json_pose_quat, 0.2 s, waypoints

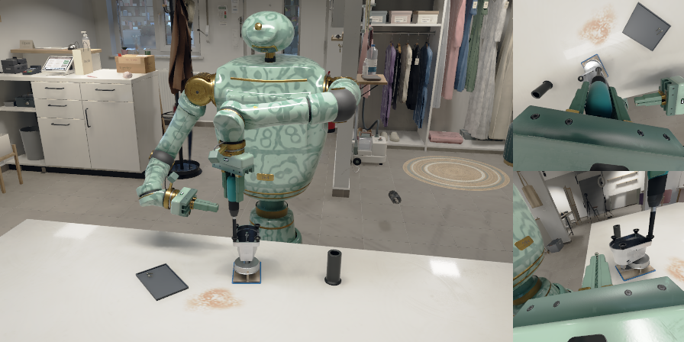R 360 -123 153, -1 99 -14, 100 1 0, 2. L 493 -26 259, 0 0 -100, -50 -86 -1, 34. Base. Camera 1554 244 735, -92 -18 -35, -19 98 0
{"right": {"position": [0.360, -0.123, 0.153], "rotation": [0.466, -0.530, -0.535, -0.464], "gripper": 0.002}, "left": {"position": [0.493, -0.026, 0.259], "rotation": [0.003, -0.965, 0.260, -0.001], "gripper": 0.034}, "base": [0.000, 0.000, 0.000]}

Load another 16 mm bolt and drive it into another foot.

{"right": {"position": [0.361, -0.115, 0.151], "rotation": [0.465, -0.533, -0.532, -0.465], "gripper": 0.000}, "left": {"position": [0.494, -0.027, 0.255], "rotation": [-0.001, -0.965, 0.261, -0.003], "gripper": 0.024}}
